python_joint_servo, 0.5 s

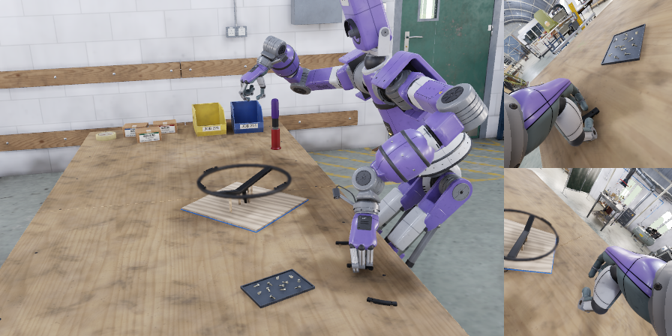R joints 94 59 -34 121 72 -94 32, 494 -226 281, 0 0 -100, 96 29 0, 13, tips 18 27 107, 17 67 108, 6 43 74, -10 40 66. L joints 74 96 -82 107 36 -55 110, 353 570 -2, 0 0 -100, -39 -92 0, 9, tips 18 -30 107, 18 -64 108, 6 -43 74, -10 -40 66. Torso joints 366. Base. Camera 745 1621 646, -12 -94 -32, -99 14 -4
right.servo_j([1.642, 1.027, -0.590, 2.114, 1.255, -1.648, 0.564])
right.gripper.move(0.013)
right.move_thumb(0.018, 0.027, 0.107)
right.move_index(0.017, 0.067, 0.108)
right.move_middle(0.006, 0.043, 0.074)
right.move_ring(-0.010, 0.040, 0.066)
left.servo_j([1.291, 1.684, -1.433, 1.871, 0.623, -0.964, 1.915])
left.gripper.move(0.009)
left.move_thumb(0.018, -0.030, 0.107)
left.move_index(0.018, -0.064, 0.108)
left.move_middle(0.006, -0.043, 0.074)
left.move_ring(-0.010, -0.040, 0.066)
torso.move(0.366)
base.move(0.000, 0.000, 0.000)

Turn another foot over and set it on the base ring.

right.move_thumb(0.017, 0.027, 0.107)
left.servo_j([1.288, 1.679, -1.434, 1.865, 0.620, -0.961, 1.917])
left.move_thumb(0.017, -0.030, 0.106)
left.move_index(0.017, -0.065, 0.108)
left.move_middle(0.006, -0.044, 0.074)
